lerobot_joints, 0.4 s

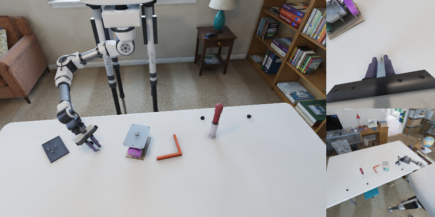R joints 86 78 -104 98 -75 54 -53, 717 -175 20, 32 50 -80, 83 -55 -1, 19. Torso joints 644. Base. Camera 1331 127 851, -72 6 -69, 9 100 -1
{"j1.pos": 86.0, "j2.pos": 77.9, "j3.pos": -103.9, "j4.pos": 98.5, "j5.pos": -74.7, "j6.pos": 53.5, "j7.pos": -53.4, "grip.pos": 18, "t1.pos": 643.8, "forward.pos": 0.0, "left.pos": 0.0, "turn_left.pos": 0.0}

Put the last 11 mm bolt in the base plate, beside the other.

{"j1.pos": 92.5, "j2.pos": 66.2, "j3.pos": -99.8, "j4.pos": 94.6, "j5.pos": -65.5, "j6.pos": 54.6, "j7.pos": -69.8, "grip.pos": 18, "t1.pos": 643.8, "forward.pos": 0.0, "left.pos": 0.2, "turn_left.pos": 0.0}
